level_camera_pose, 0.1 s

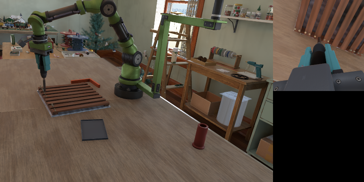R -413 314 1024, 5 99 11, 91 0 -42, 31. Camera 476, 4 36 93, 99 -11 0
R397578506505599511591500458031

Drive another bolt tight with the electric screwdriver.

R397579506505599511591500458000
